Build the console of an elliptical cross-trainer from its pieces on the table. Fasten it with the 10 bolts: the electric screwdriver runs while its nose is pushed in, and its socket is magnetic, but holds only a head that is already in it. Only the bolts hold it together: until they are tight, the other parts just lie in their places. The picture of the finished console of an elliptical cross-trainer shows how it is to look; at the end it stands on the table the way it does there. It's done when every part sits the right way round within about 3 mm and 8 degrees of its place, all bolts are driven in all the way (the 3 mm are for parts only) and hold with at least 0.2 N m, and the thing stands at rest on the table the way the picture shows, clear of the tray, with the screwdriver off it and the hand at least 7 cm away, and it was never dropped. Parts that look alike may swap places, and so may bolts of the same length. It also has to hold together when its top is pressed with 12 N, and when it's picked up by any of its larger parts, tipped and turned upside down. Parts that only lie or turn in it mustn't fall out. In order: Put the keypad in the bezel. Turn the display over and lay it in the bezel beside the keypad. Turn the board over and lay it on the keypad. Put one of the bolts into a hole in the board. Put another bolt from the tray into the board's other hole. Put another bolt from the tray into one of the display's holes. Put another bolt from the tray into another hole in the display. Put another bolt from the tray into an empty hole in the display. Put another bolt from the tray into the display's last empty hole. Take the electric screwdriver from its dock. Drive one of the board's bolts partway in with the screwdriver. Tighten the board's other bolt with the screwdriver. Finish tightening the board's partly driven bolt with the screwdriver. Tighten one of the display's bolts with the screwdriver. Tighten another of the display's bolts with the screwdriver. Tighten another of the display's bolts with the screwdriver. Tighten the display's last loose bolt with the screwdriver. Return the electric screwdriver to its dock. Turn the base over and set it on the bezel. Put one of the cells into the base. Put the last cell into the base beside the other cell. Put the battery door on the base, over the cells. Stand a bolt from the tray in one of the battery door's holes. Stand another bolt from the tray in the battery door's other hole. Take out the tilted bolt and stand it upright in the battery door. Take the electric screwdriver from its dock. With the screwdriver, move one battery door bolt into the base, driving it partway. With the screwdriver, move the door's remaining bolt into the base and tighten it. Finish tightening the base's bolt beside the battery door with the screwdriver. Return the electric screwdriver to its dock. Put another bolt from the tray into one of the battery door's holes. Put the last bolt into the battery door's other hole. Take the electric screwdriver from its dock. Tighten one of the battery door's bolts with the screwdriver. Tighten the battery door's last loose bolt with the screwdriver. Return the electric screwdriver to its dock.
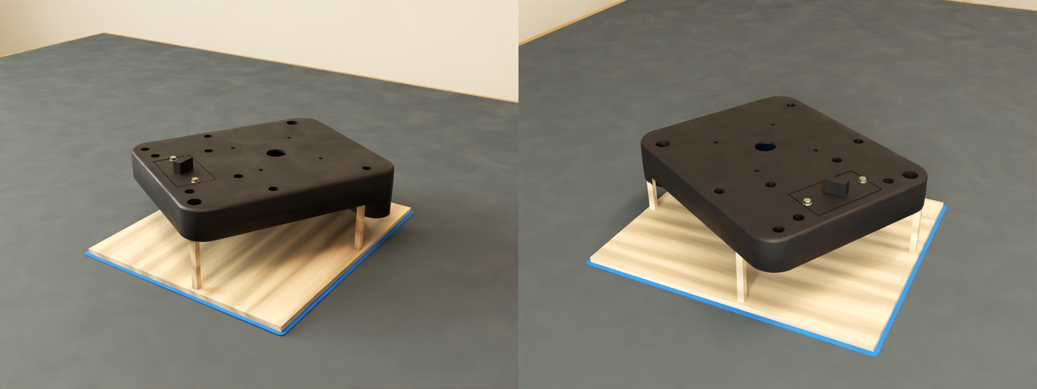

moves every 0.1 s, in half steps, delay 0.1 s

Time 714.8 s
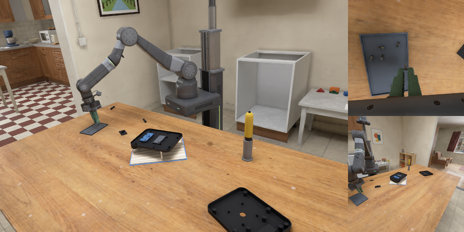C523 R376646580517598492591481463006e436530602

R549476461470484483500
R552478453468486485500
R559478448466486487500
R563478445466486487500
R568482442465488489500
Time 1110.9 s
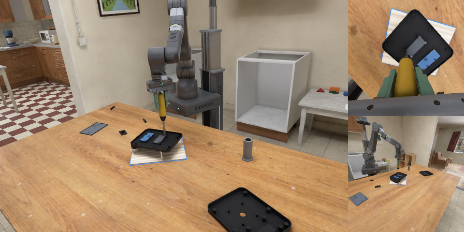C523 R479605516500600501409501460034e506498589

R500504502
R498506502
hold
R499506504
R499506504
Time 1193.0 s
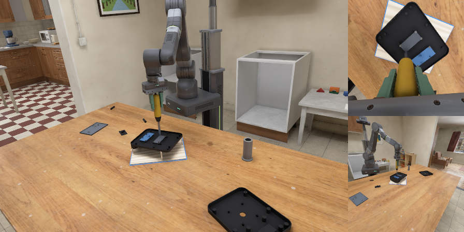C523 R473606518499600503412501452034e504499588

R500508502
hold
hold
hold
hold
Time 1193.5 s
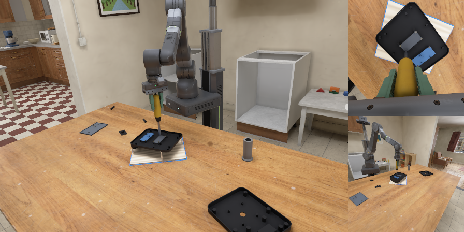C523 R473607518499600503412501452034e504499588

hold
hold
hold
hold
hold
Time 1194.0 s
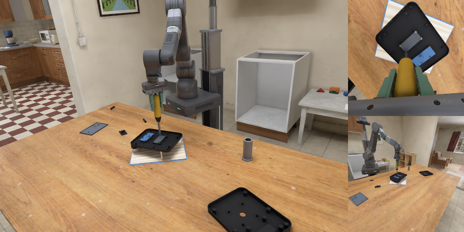C523 R473607518499600503412501452034e504499588

hold
hold
R502508502
hold
R500506502
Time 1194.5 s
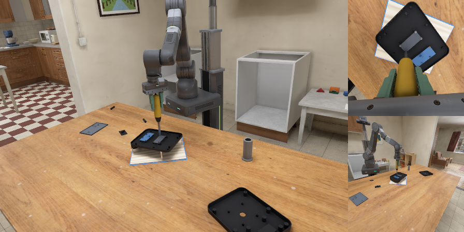C523 R473607518499600503412500452034e504499588

R500506502
hold
hold
R500508502
hold
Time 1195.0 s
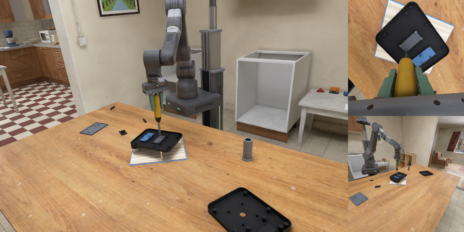C523 R473607518499600503412501452034e504499588

hold
hold
hold
R500506502
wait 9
R502504502498498500500
R502500502498494500500
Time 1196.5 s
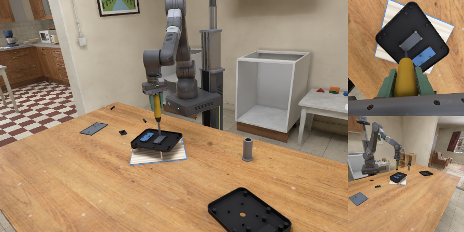C523 R473607518499600503412501452034e504499588

R500496502500494500500
R500496502
R500496502
hold
R502496502
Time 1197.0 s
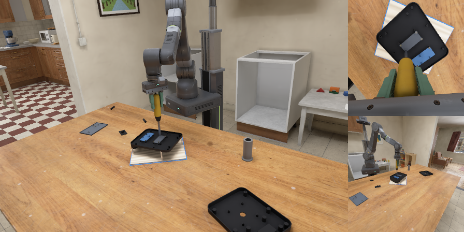C523 R473606518499600503414501450034e504499589

R502494502
R500492502
hold
R499488504
R501486504
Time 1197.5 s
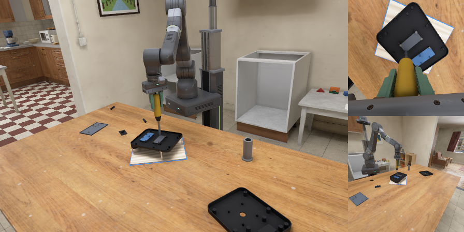C523 R473606518499600503414501450034e504499589

R501482504
R503476505
R501474504
R502474500
R501478496
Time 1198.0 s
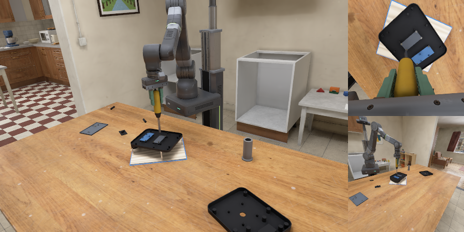C523 R473601518499600503414501450034e505497592

R503482494
R505488497
hold
hold
hold
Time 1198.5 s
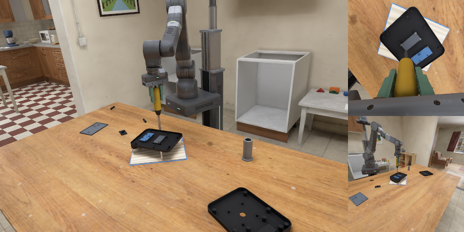C523 R474597517499600503414501450034e505497592

hold
hold
hold
hold
hold
hold
hold
hold
R500496502
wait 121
R500492500
R499484496
R500484490
R500492486
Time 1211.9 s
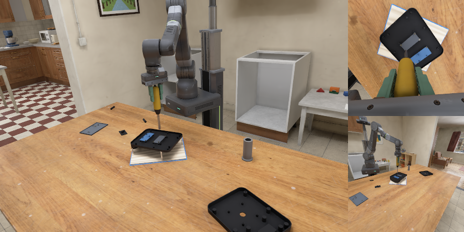C523 R474596516499600503414501450034e505497592

R500496484
R499496482
R499496482
R500498484
R500496484
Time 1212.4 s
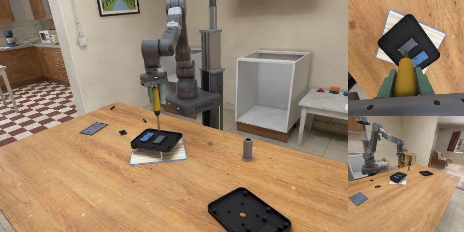C523 R473596510499600503414501450034e505499588

R500496486
R500496486
R502498484
R503498482
R500498484
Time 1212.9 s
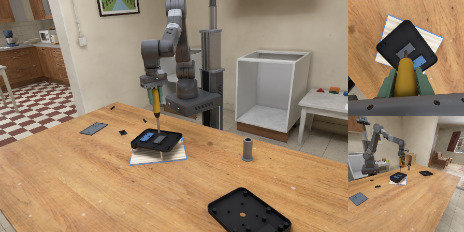C523 R474596505499600503414501449034e504502584

R498498486
R498496484
R500496484
R502496486
R502496488
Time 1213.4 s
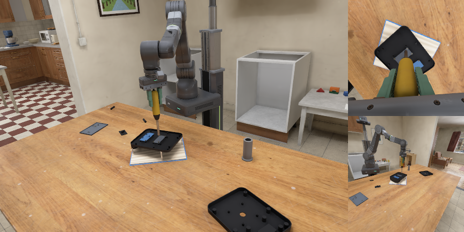C523 R473596500499600503414501449034e504505580

R500494488
R499494492
hold
hold
hold
hold
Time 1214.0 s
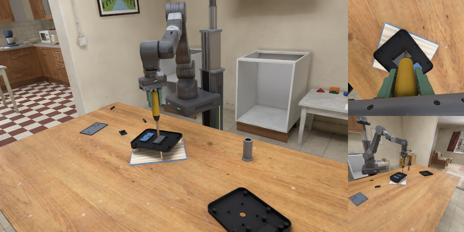C523 R473596497499600503414501449034e504506578

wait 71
R499496506
R496500512498504500500
R493506517498510500500
R494514515500510500500
R498520510500508500500
R501520504498508500500
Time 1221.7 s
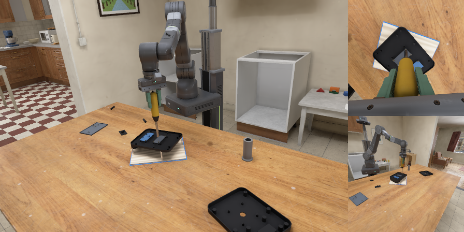C523 R472598500500600502411501454034e503506579

R499518504498508500500
R499512504500508500500
R500508502
R500502502500502500500
hold
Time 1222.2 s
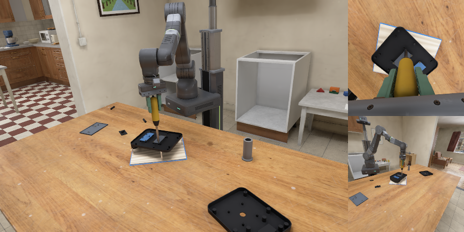C523 R472603500500600502408501460034e503507578

hold
hold
R502496502
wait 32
R502498502
hold
hold
hold
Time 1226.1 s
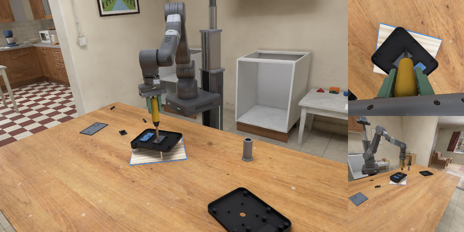C523 R472604500500600502408501461034e503507577

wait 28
R499496504
R497494504
hold
hold
hold
hold
hold
hold
hold
hold
hold
hold
hold
hold
hold
hold
R501496504
hold
R503498505
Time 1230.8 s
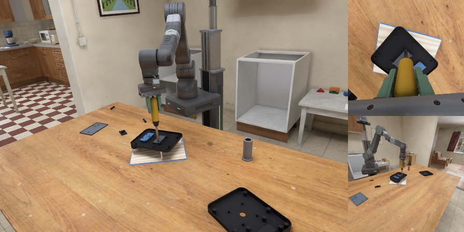C523 R472604500500600502408501461034e503507577

hold
hold
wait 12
R500500502
R499502504
R501500504
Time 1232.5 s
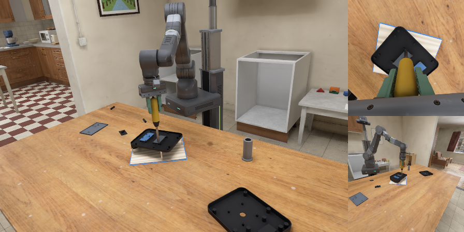C523 R472604500500600502408501461034e503507577

R501500504500500500500
hold
hold
hold
hold
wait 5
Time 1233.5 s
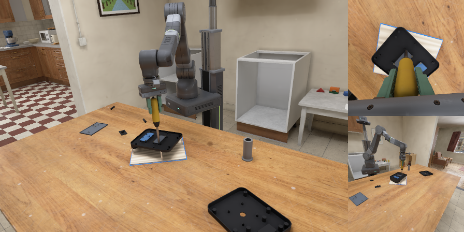C523 R472605500501600501408501461034e502507578

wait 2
R499498504502504502500
R499498504502518502500
R499500504502530502500
R497500504500536502500
R495500503502536502500
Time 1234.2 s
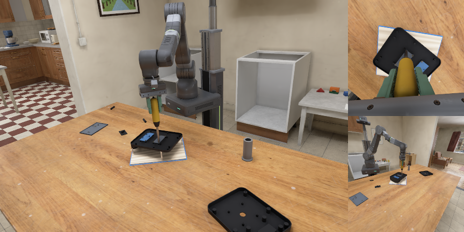C523 R472605500501600501404501473034e502507577

R497500504502536502500
R498500502502536502500
R498500502502536502500
R500500502500536502500
R499500504500536502500
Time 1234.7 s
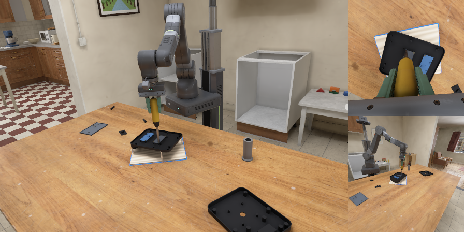C523 R472605500502600502400502507034e502507577

R497498504500532502500
R498500502500518502500
hold
R500498502
hold
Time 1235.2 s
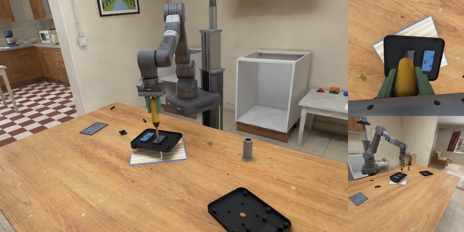C523 R472605500502600501404501529034e502507577

hold
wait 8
R501498504
R499502504
R500508502
R500510502
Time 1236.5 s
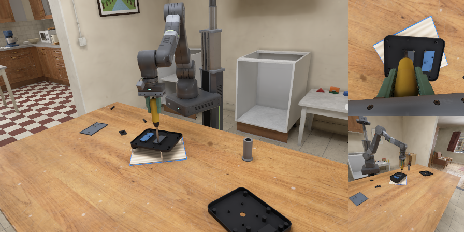C523 R471605500502600501404502529034e502507577

R500508502
hold
R499508504
hold
hold
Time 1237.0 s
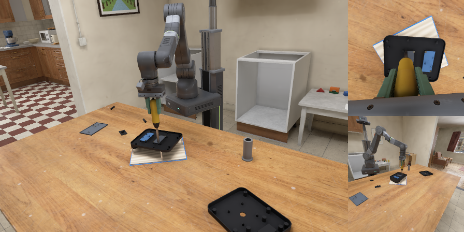C523 R471606500502600501404502529034e502508577

hold
R500508502
hold
hold
R499508504
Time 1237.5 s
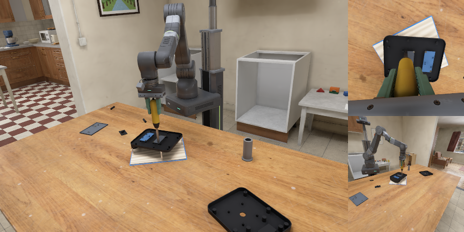C523 R471606500502600501404502529034e502508576

hold
hold
hold
R499508504
hold
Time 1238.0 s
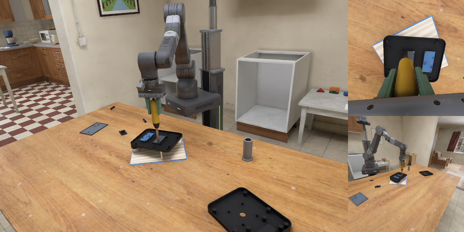C523 R472606500502600501404501529034e502508576

R499510504
R500508502
hold
hold
R499508504
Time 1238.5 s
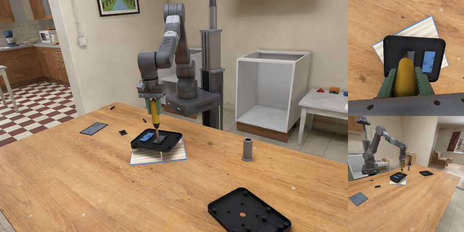C523 R472606500502600501404501529034e502508576

hold
hold
hold
hold
R499508504
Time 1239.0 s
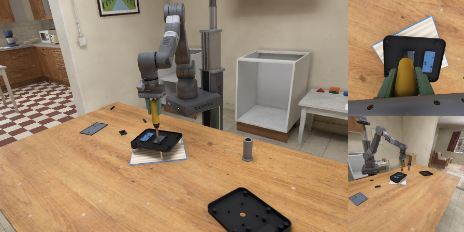C523 R471607500502600501404502529034e502508576

hold
hold
hold
R500508502
hold
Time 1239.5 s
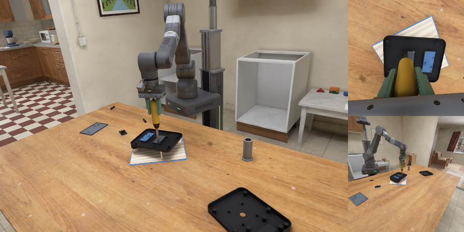C523 R472607500502600501404501529034e502508576

hold
R499508504
hold
hold
hold
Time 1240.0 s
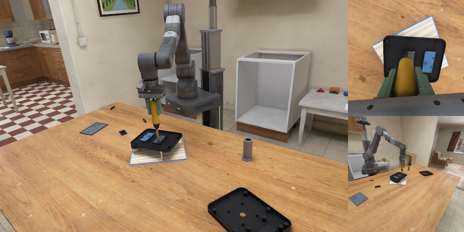C523 R472607500502600501404502529034e502508576

hold
R499508504
hold
hold
hold
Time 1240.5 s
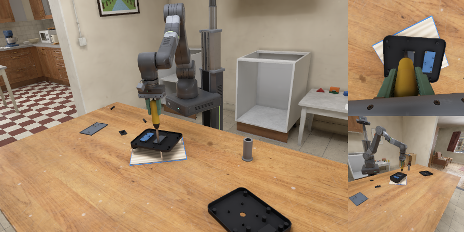C523 R471607500502600501404502529034e502508576

hold
hold
hold
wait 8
R500506502502498500500
R499500504502494500500
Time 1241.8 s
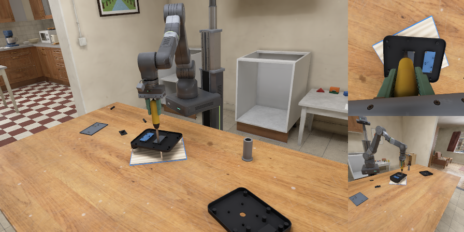C523 R471607500502600501404502529034e502508576

R499496504
R499496504500498500500
R499498504
R499498504
hold
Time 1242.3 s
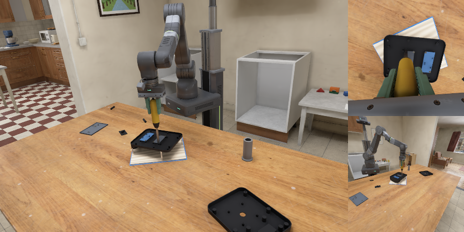C523 R471606500502600501403502526034e502507577

R499496504
R501494504
hold
R501490504
R501484504
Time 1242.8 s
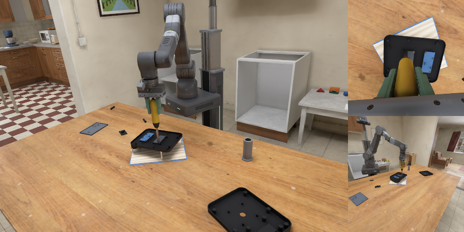C523 R471606500502600501403502526034e502507577

R499480504
R500478502
R500476502
R500474500
R498476498
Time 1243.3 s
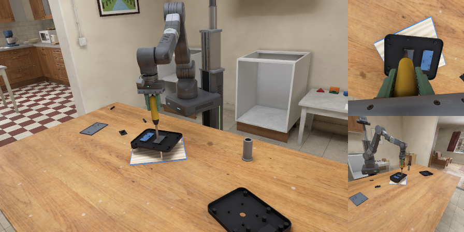C523 R471601500502600501403502526034e502506578

R499480496
R498486498
R500492500
hold
hold
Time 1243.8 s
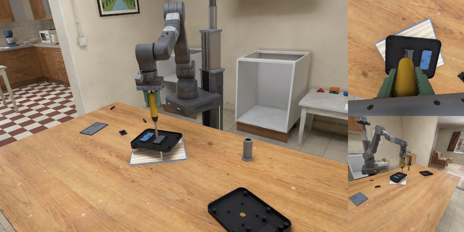C523 R471598499502600501403502526034e502506578

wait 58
R500492502
R502486502
R504478501
R508472499500498500500
R525468498
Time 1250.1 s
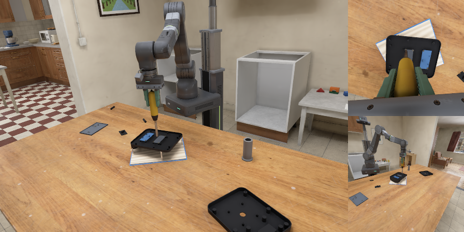C523 R471596499502600501403502526034e502506579

R556468492500498502500
R585470487500496502500
R600476483500496500500
R600482481500496498500
R598488479
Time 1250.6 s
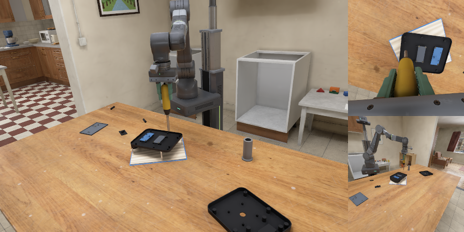C523 R488589496501600502403501523034e510504580

R598494479500498500500
R598498481500496500500
R600502481500496500500
R602504479500496500500
R606504480
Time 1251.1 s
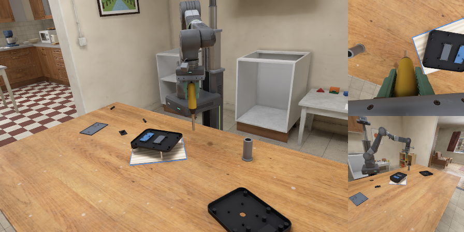C523 R516588489501600502402501520034e522506577

R606498480500496498500
R606496480
R606498480500498500500
R604502482500496500500
R598502483
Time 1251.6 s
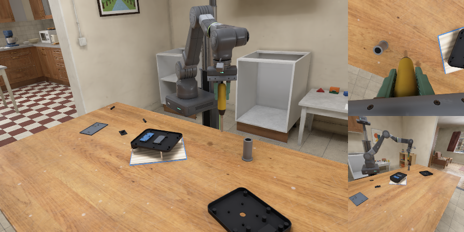C523 R546589483501600503401500517034e535514571

R588502483500498498500
R573506487500496500500
R554510490
R531512495
R510510498
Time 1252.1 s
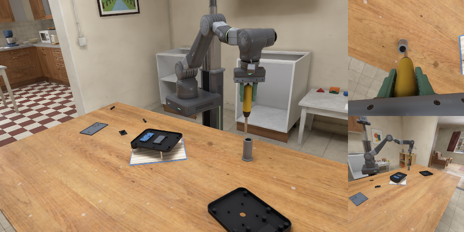C523 R569591479501600504401500514034e547523566

R502502500
hold
hold
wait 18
R498502502
R495524503
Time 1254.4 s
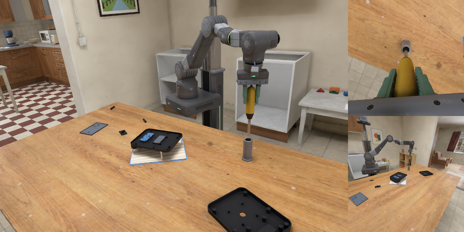C523 R570593478501600504401500514034e548525565

R493546505
R495566503
R498574502
R498566502
R497548504
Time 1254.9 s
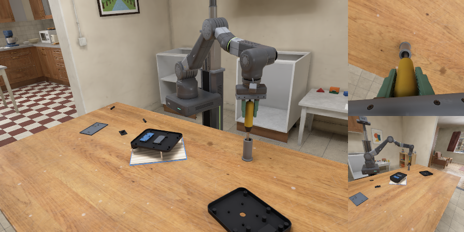C523 R570610478501600504401500514034e549527564

R497532504
R497522504
R499516504
R499512504
R501510504
